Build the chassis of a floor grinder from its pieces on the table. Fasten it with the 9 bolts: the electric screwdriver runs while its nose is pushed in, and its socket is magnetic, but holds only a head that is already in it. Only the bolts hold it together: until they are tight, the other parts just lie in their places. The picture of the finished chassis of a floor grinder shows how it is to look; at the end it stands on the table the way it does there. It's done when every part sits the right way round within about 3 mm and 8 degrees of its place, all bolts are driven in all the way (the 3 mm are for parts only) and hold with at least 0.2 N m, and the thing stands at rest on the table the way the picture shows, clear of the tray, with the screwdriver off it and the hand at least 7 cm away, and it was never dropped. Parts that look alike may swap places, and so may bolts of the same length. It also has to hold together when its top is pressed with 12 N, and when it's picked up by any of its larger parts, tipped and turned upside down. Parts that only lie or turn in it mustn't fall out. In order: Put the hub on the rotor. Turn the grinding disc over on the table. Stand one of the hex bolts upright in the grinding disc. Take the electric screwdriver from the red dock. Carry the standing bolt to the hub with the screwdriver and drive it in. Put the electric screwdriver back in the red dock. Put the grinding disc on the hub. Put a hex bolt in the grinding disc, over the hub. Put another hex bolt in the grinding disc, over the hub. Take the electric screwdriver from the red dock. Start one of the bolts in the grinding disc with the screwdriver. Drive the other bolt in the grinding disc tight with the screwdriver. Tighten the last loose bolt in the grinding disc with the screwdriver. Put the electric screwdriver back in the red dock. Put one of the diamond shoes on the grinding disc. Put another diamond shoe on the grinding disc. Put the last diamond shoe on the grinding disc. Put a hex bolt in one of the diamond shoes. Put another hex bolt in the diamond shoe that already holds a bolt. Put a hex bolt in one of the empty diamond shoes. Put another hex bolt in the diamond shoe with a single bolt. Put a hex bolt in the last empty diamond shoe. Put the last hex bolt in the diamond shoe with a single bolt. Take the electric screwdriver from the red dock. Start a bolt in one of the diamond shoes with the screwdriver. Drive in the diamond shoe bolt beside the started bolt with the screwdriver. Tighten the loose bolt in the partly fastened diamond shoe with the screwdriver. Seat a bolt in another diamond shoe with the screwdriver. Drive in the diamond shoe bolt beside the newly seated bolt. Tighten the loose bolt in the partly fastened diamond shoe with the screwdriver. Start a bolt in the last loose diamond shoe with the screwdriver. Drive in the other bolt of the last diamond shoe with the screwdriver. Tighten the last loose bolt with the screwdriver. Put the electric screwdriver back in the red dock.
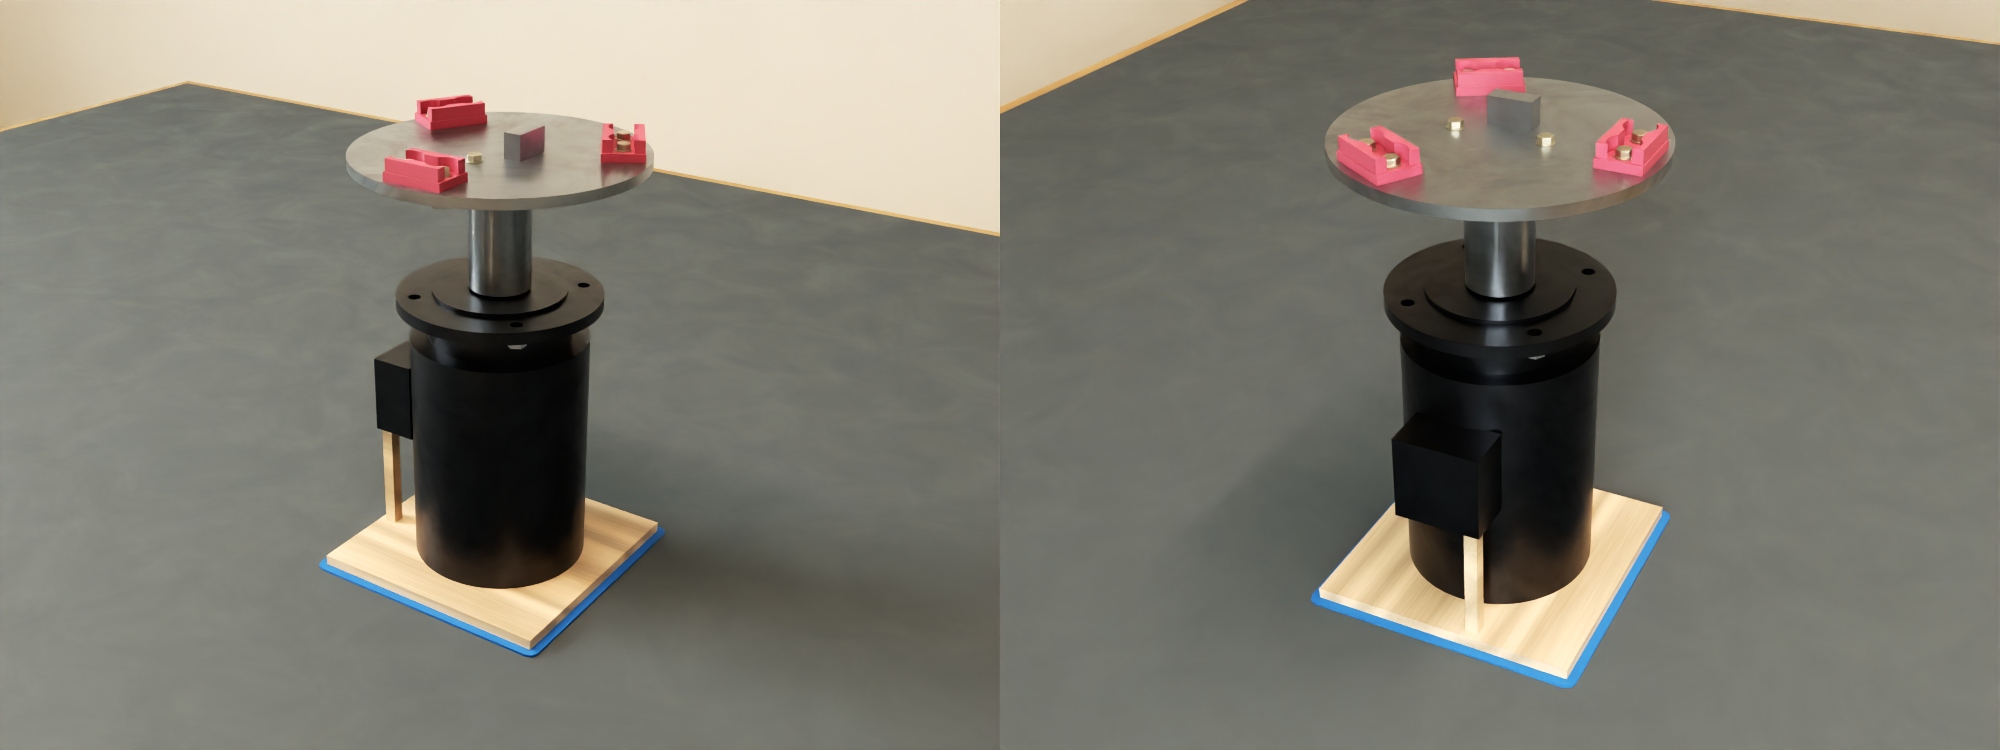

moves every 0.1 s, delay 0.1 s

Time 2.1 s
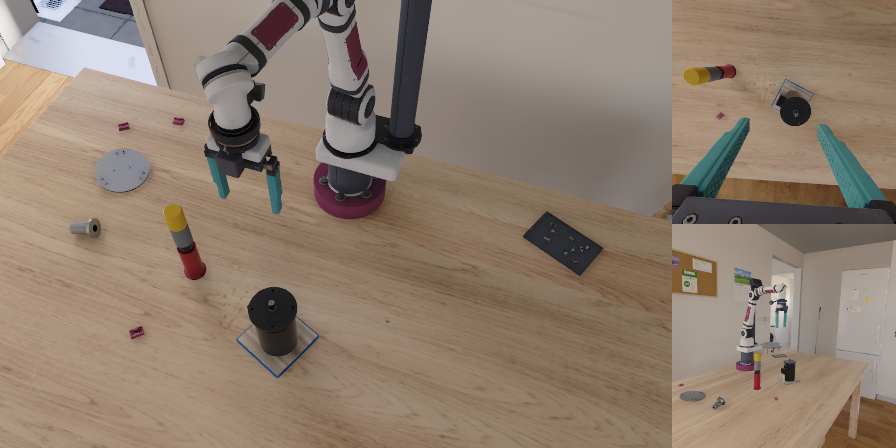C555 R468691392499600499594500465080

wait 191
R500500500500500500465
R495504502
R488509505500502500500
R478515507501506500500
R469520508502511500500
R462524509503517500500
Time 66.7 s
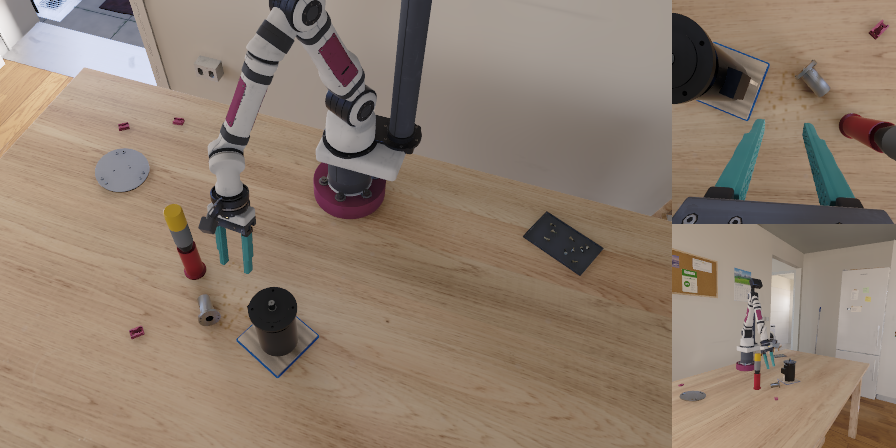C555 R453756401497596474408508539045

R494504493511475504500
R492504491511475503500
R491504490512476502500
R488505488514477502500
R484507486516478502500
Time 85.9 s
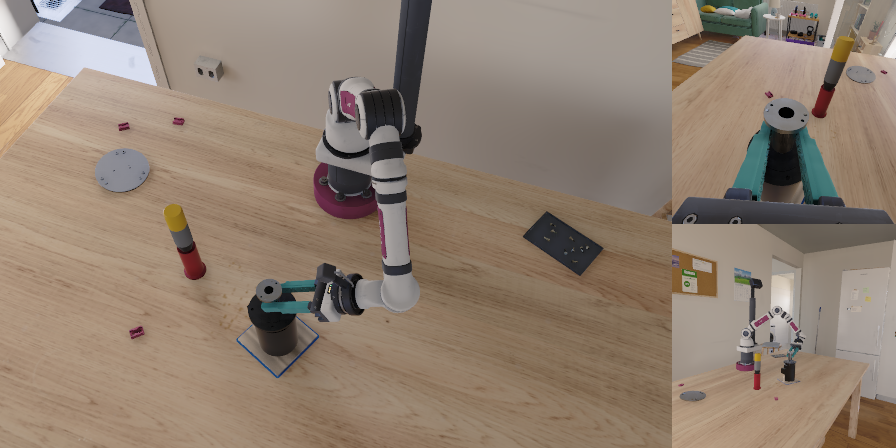C555 R470739375412543518521501598027

R500502500501499500500
R500502500502499500500
R500502500501500501500
R500502500500502501500
R499502500499503501500
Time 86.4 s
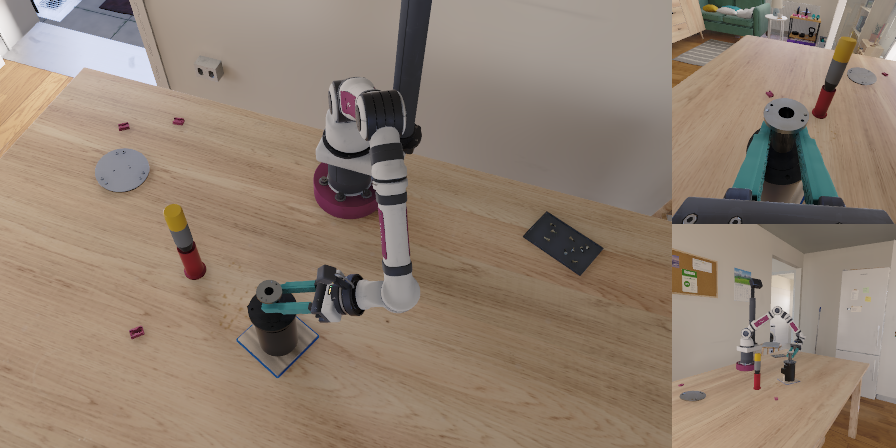C555 R470739375411542518519499598027

R499502500498503500500
R499502500498501499500
R499502500498499498500
R499502500500498497500
R499502499502497498500
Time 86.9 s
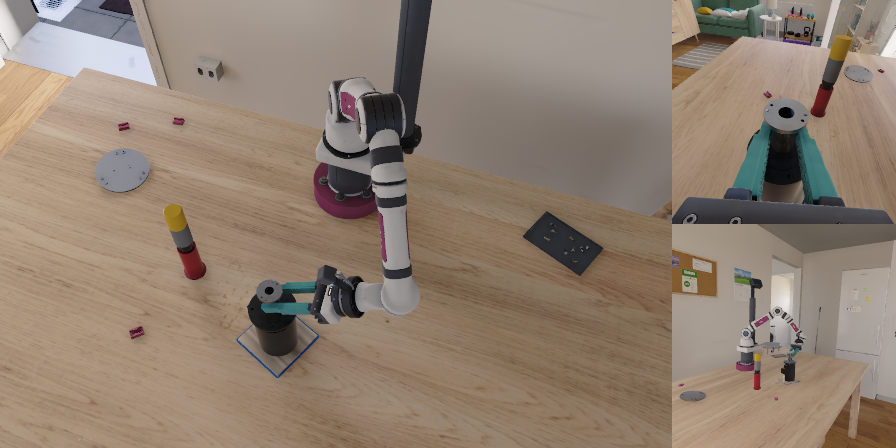C555 R470739375412544519522501598027

R499502500503497500500
R500502500502498502500
R499502500500500503500
R499502500498502503500
R499502500498502501500
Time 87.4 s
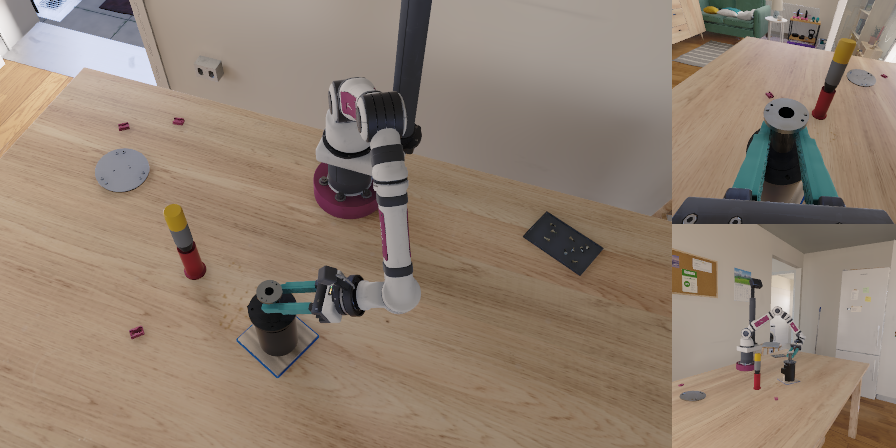C555 R470739375411541518520499598027

R499502500499501498500
hold
hold
hold
hold
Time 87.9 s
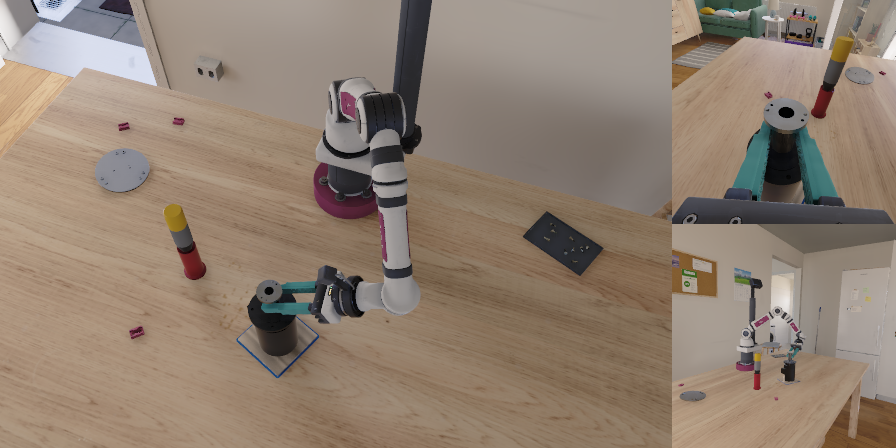C555 R470739375411542519521500598027

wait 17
R499502500500499499500
R500503500
R500503500500498500500
R500503500500498500500
R500503500499498500500
R500503500498500499500
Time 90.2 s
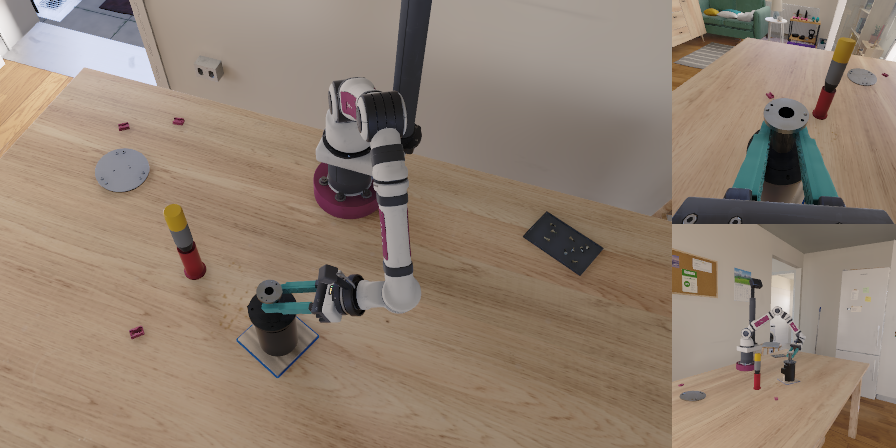C555 R470739375411542517519500598027

R500503500498502498500
R500503500499503497500
R500503500500503497500
R500503500502501498500
R500503500502499500500
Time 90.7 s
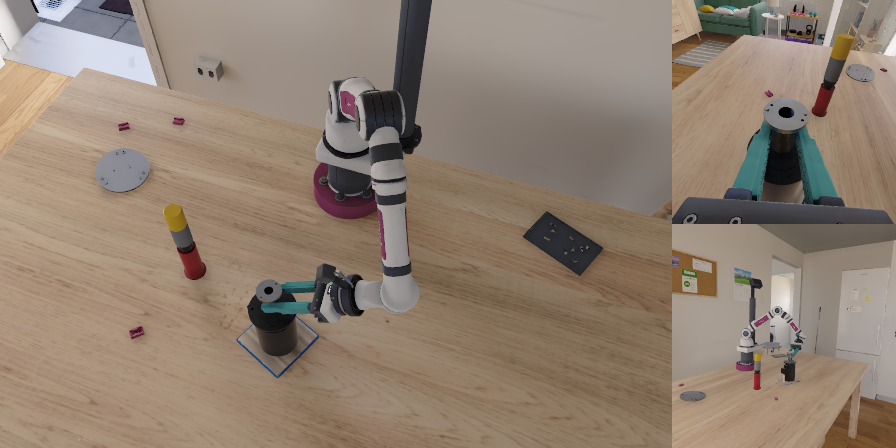C555 R470739375412544519522501598027

R500503500501497502500
R500503500500496502500
R500503500498497501500
R500503500497499499500
R500504500497501497500
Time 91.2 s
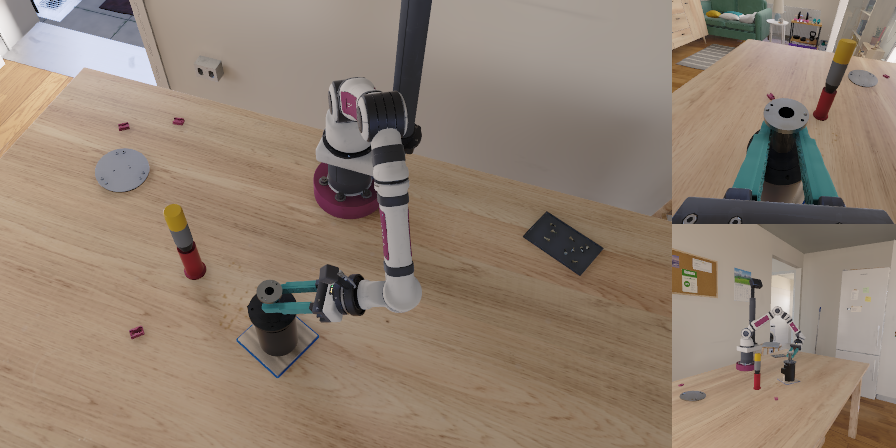C555 R470739375410541516518502598027

R500504500498503496500
R500504500500502497500
R500503500502500500500
hold
hold
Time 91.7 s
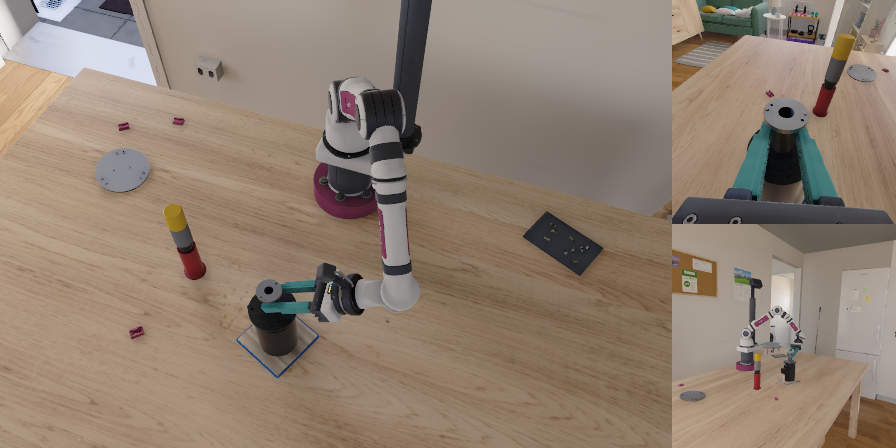C555 R470739375411542518520501598027

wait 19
R500504500
R501505499501499500500
R501505500501498499500
R501505500499498498500
R500505501498500497500
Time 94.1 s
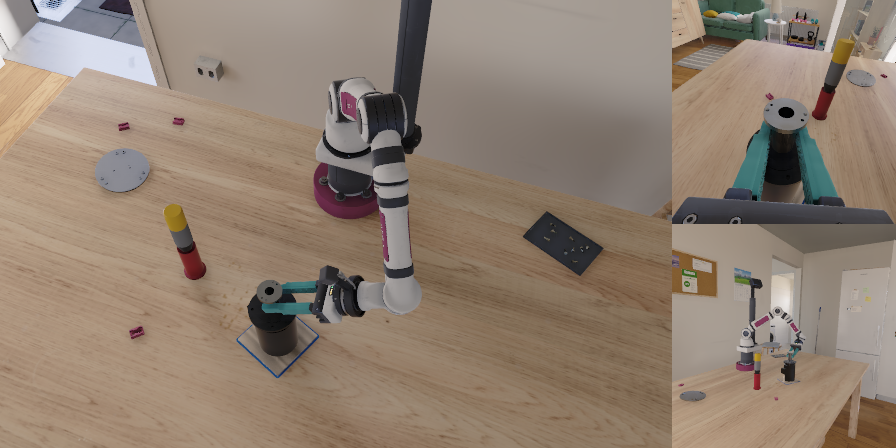C555 R470739375411541517519500598027

R500505502499502498500
R501505501500504498500
R501505501500504499500
hold
R501500501500499500500
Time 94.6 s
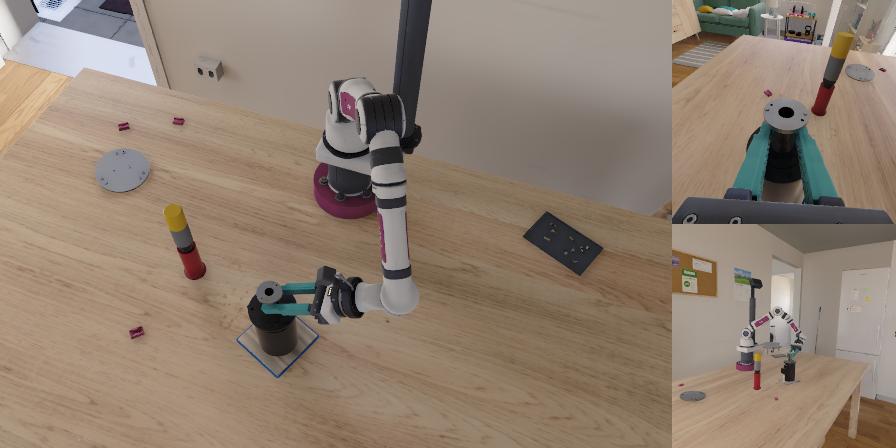C555 R470741375412543520522501597027

R501500501500497500500
R501500500501497499500
hold
R500500499501500499500
R500500500500501500500
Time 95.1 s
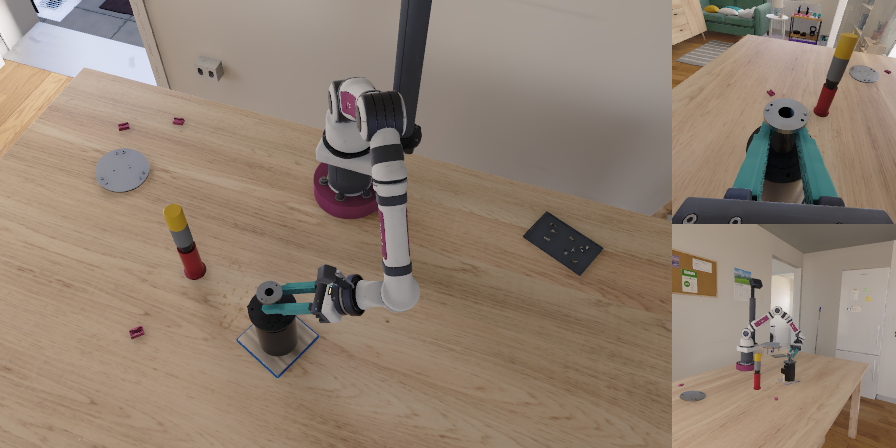C555 R470741375411543517519501598027

R501499500500502500500
R501499500500503501500
R501500500500503501500
R501500500
hold
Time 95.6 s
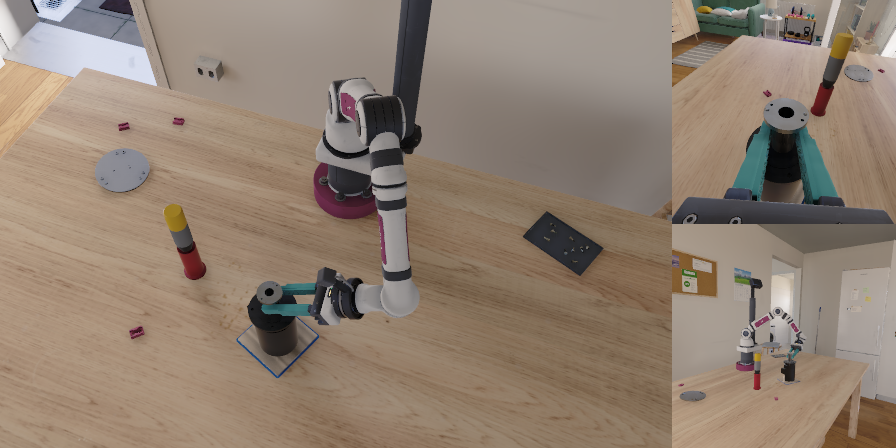C555 R470741375412542521523500597027

hold
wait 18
R501501500499499500500
R500503500499498500500
R500505500
R500504500
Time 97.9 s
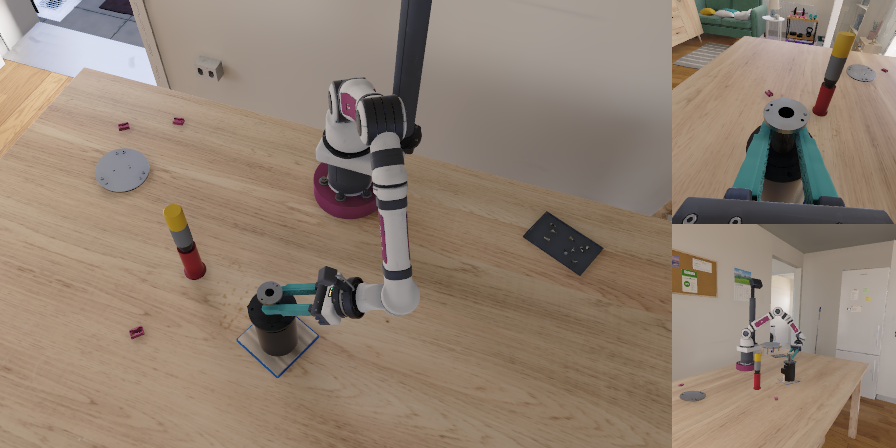C555 R470742375411542518521502598027

R500502500
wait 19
R500503500500500499518
hold
hold
hold
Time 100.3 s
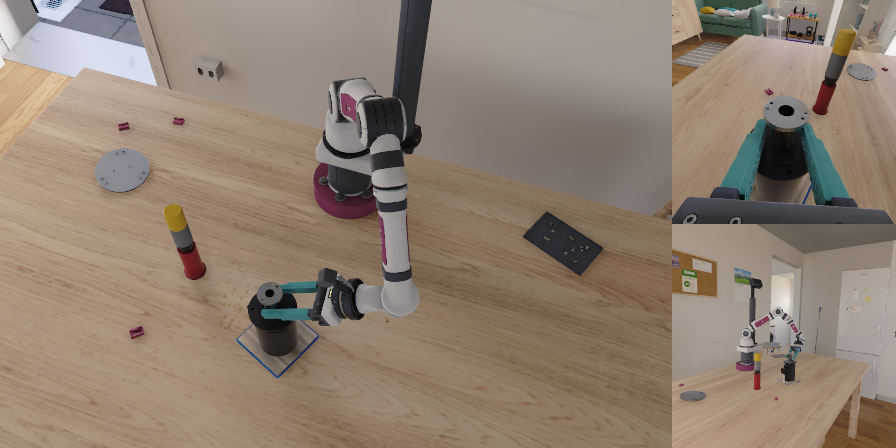C555 R470743375412543519521501598045

hold
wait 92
R501499500
R504498499
R510495498
R517492497
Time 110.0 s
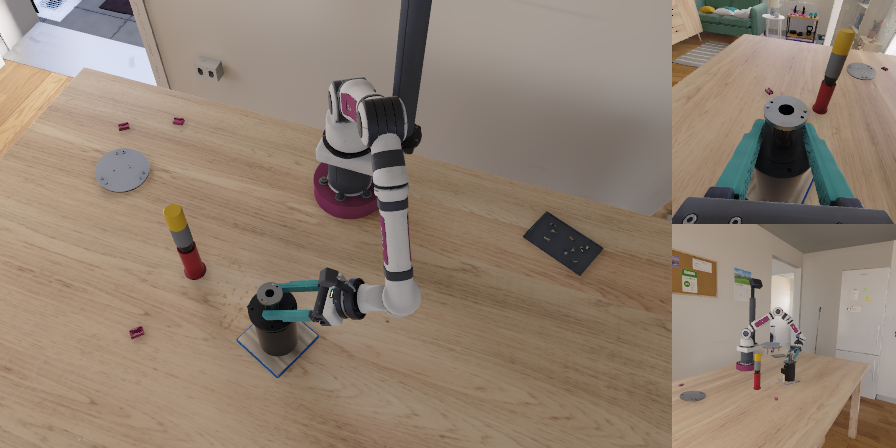C555 R472742375412543519521501598045

R526484498501499499500
R531476501502498499500
R524468513503499497500
R511465527503501495460
R493471537502506494460
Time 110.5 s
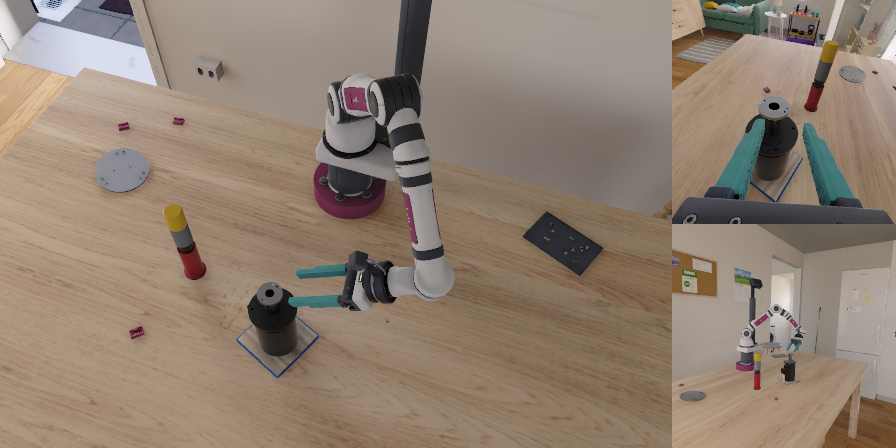C555 R483730378413546518519498598045

R478481543501512493460
R469492545498518492460
R466499545496522492472
R465504545495525492500
R465506545494527493500
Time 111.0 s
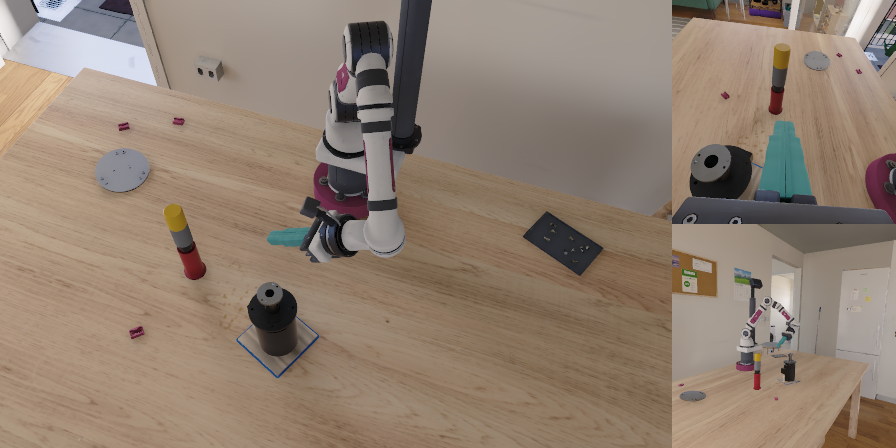C555 R470724400428558537544497590000

R466507544493528494500
R466508543492527495500
R466509542491527495500
R466510541491526496500
R465512539490525497500
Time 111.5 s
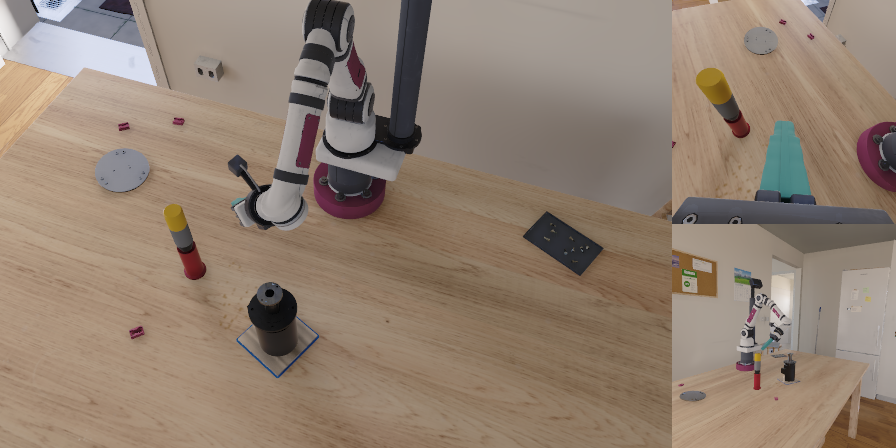C555 R453729422459572556581500559000

R464513538489525498500
R463515536489524500500
R462518535489523501500
R462520533488522502500
R462521531488521503500
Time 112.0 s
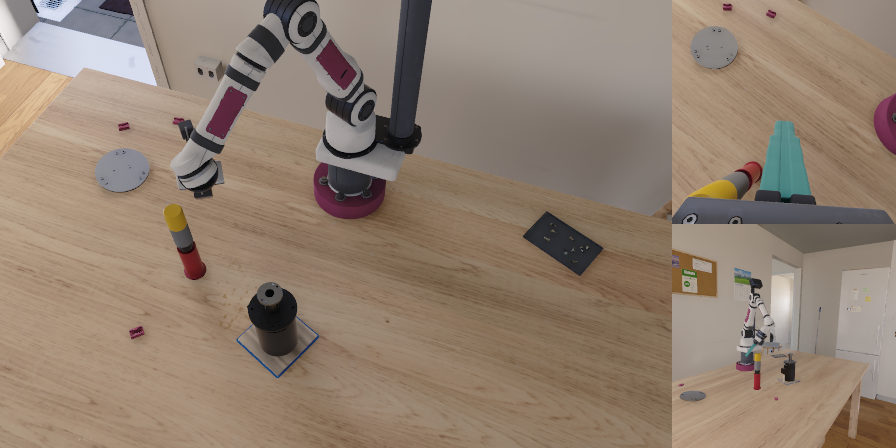C555 R432738442488586550599505514000

R461521530489520505500
R460521530489519506500
R459522530489519506500
R458524529490518507500
R457525528491518508500
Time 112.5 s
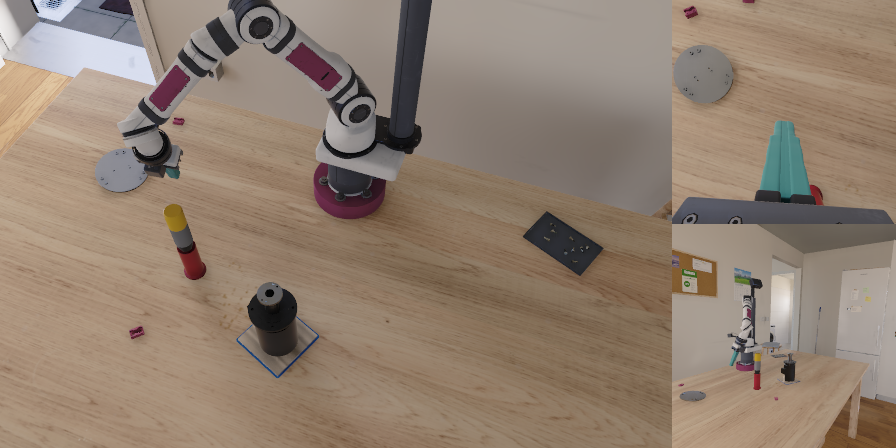C555 R411750457497594534597511477000

R457527527490518508500
R457528526490519508500
R458528525490520509500
R458527523490519510500
R461527522491518510500
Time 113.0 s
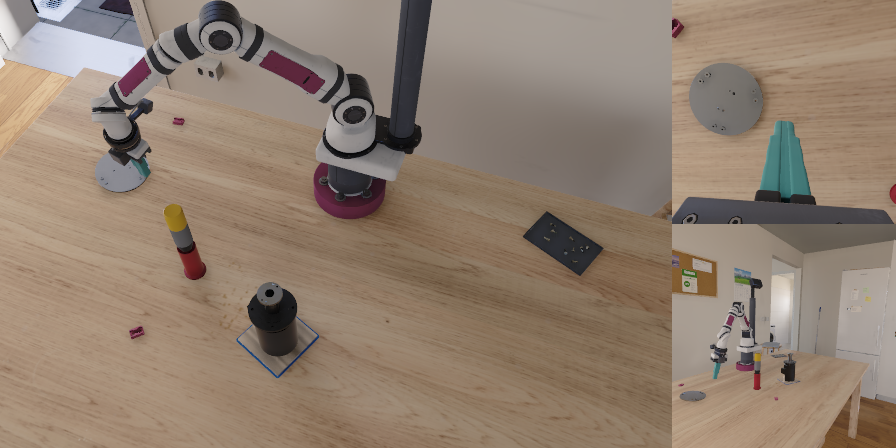C555 R389764469494598518581515443000

R468527519492515508500
R477526515494511506500
R487523508497506504500
R495518504499502503500
R499511501
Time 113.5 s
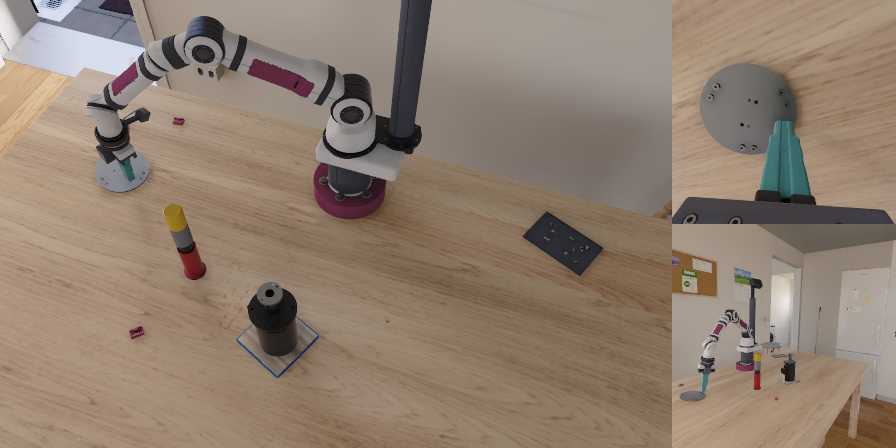C555 R379777475489599511569515429000

hold
hold
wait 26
R500501500
R500504501
R500506501
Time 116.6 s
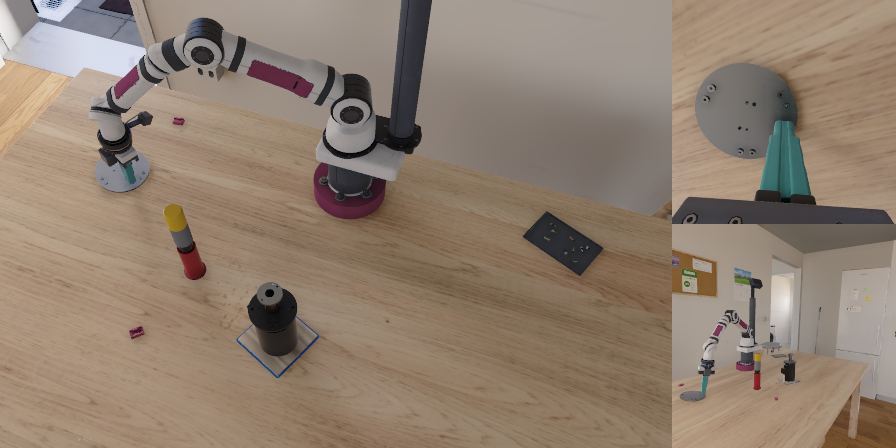C555 R379778475488599511569516429000

R500506500
R500506500
R500505500
R500504500
hold
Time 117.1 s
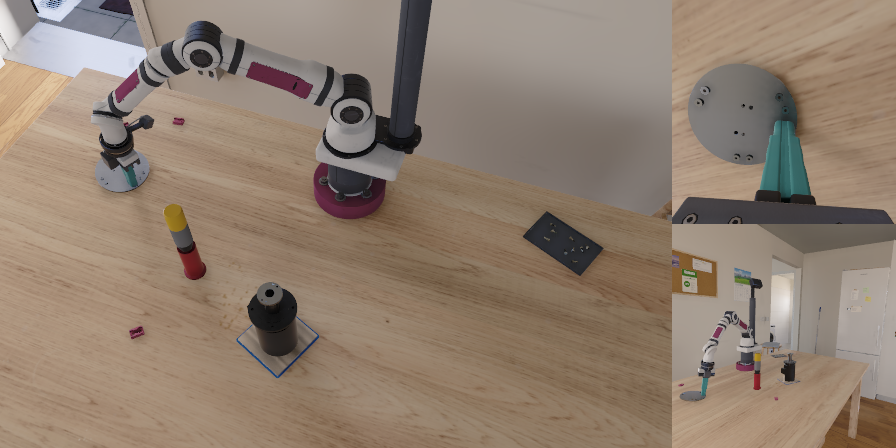C555 R379781475488599511569516429000

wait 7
R501504499
R502504498
R504504496
R507504494
R509504492
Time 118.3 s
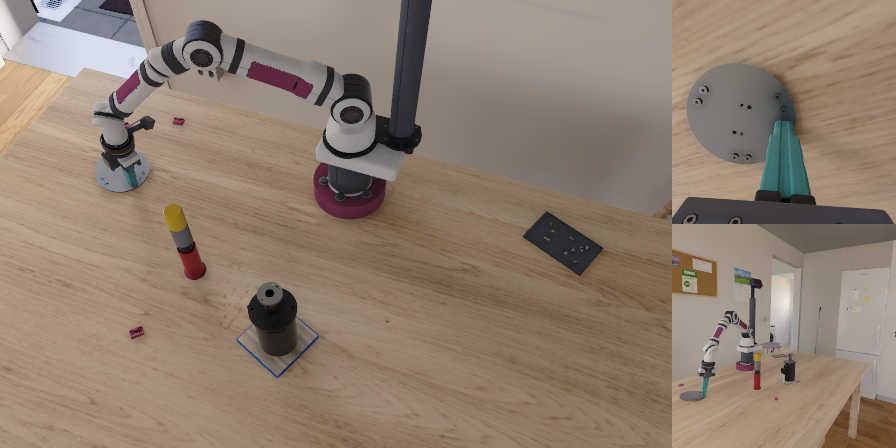C555 R380781474488599511569517429000

R510504491
R511503491
R512502490
R512501489
R513500488
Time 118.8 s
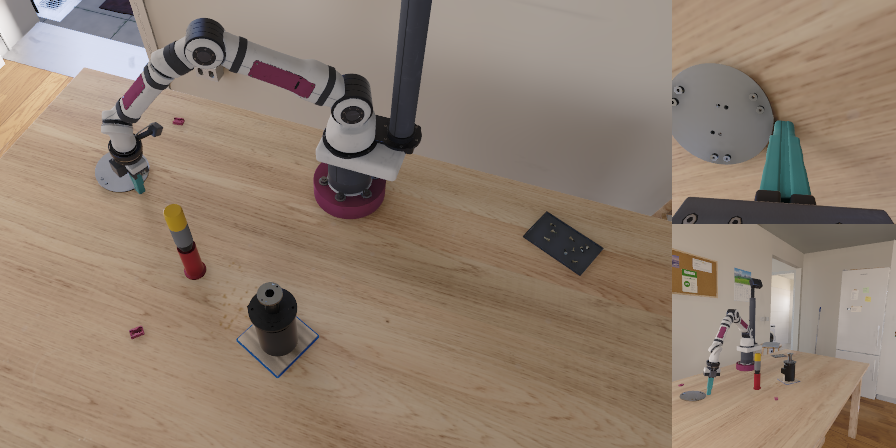C555 R386782469488599511569516429000

R513500488
R514500488
R514500487
R514500487500501500500
R513500487
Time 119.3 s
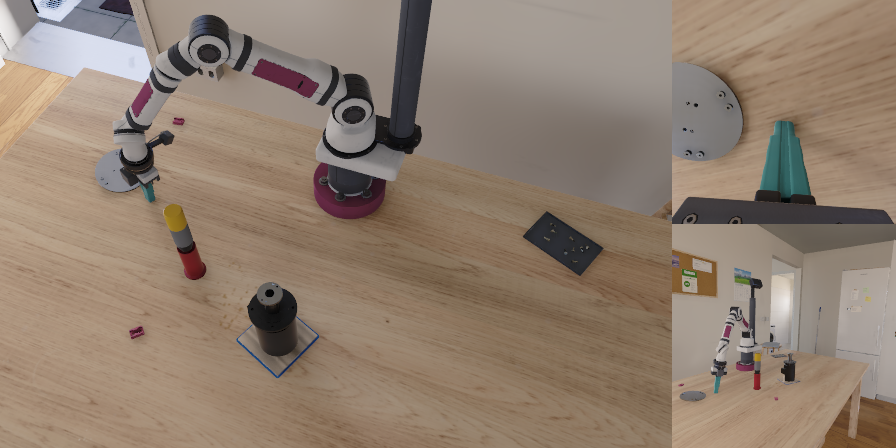C555 R393782463487599511569517429000

R513500487500503499500
R512500486500505499500
R510500487500507500500
R508500487499509500500
R506500488499511499500
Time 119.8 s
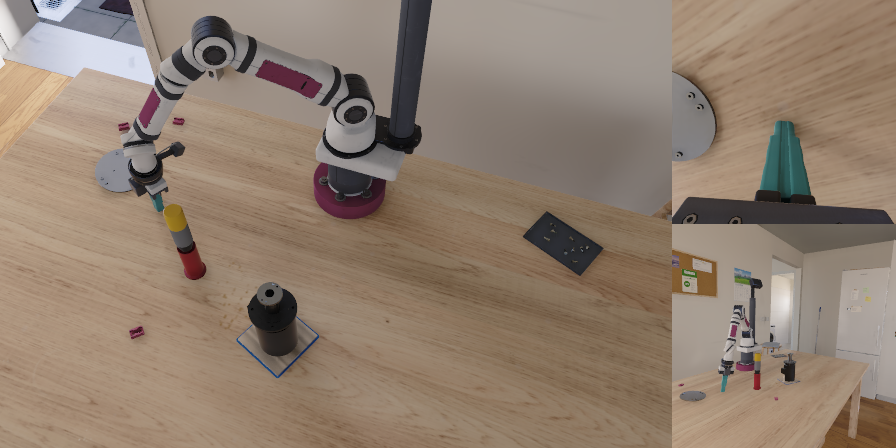C555 R398782457488599512562517424000

R504500488500512499500
R501500489500514500500
R499500491500516500500
R497500493499518500500
R494500494499519500500
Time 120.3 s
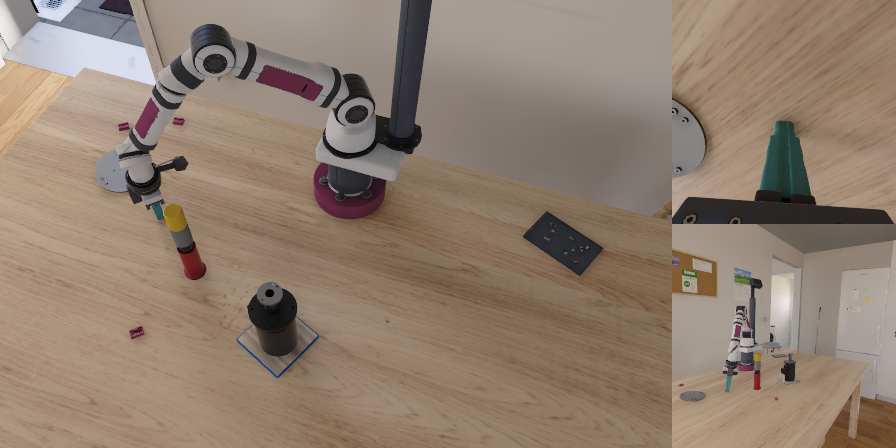C555 R399782451493599515538516409000

R492500496500520500500
R491500498500520500500
R490501499500521500500
R489501500500521500500
R489500501500521501500
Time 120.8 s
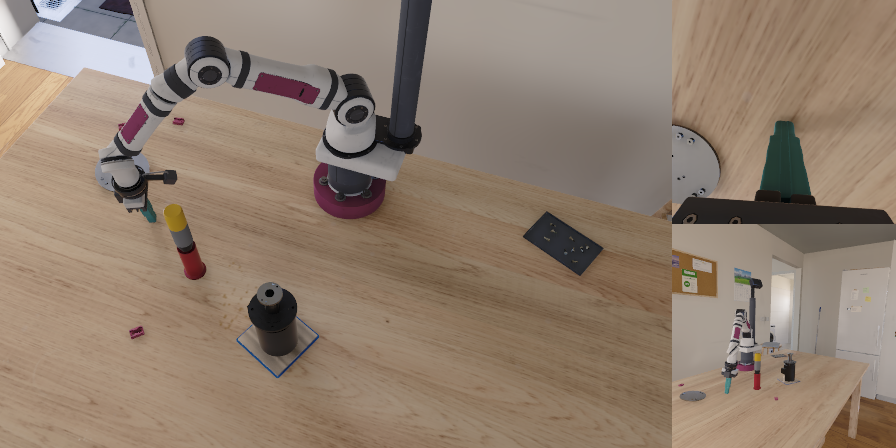C555 R394782450499599517501517401000

R489500501500521501500
R489501502500521501500
R489500503499521500500
R491500504499520500500
R492500504500518501500
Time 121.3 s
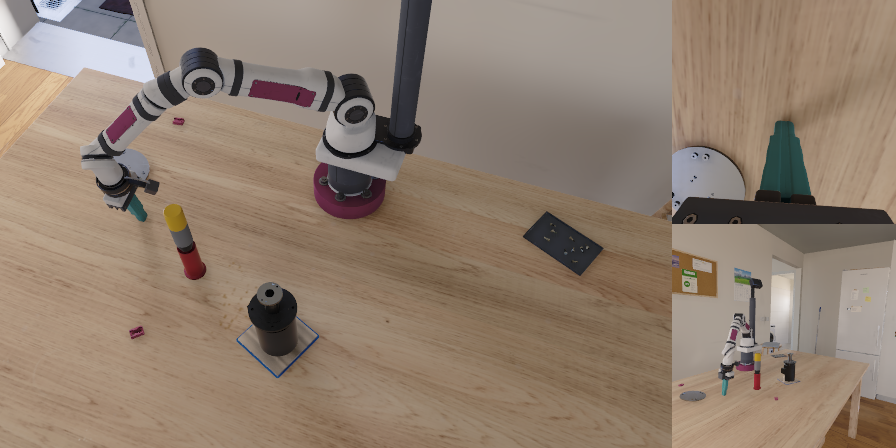C555 R389782451506599515464516408000

R492500504500517501500
R493499504500516500500
R494500504500514500500
R495500504500512500500
R496501504500511500500
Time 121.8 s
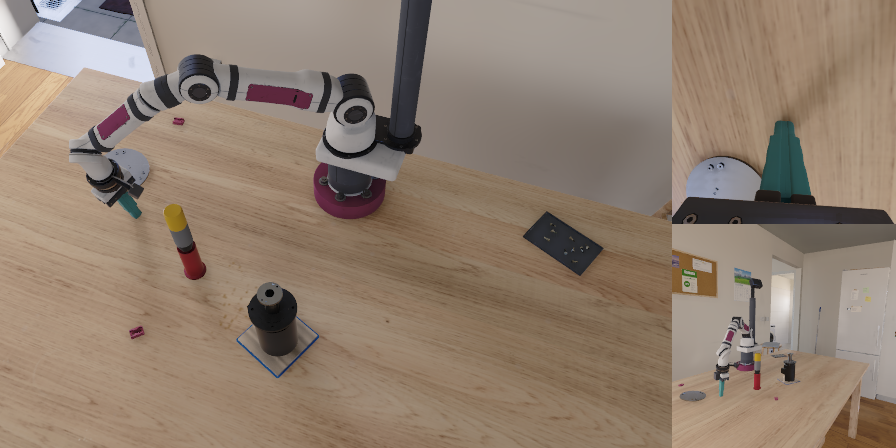C555 R386782453509599514442516420000

R496500503500509501500
R497500502500506501500
R498500501500504500500
R499499501
R500495501500501500500
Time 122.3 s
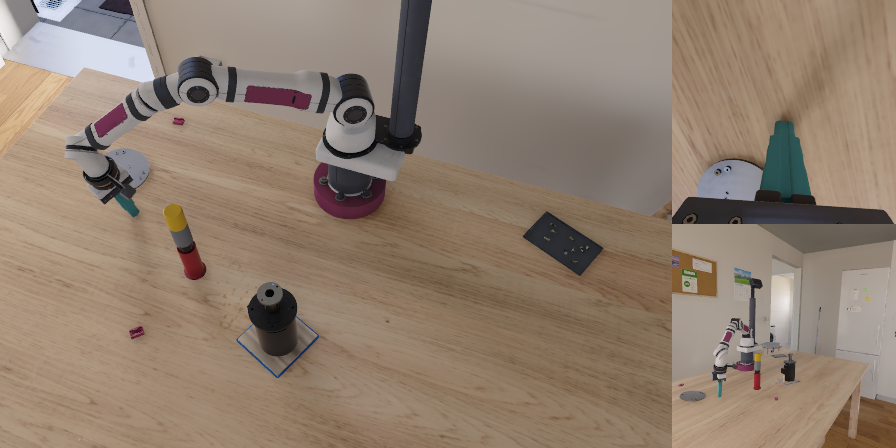C555 R384782454511599512432516429000

R500491500
R500490500
R500491500
R500493501
R500495500
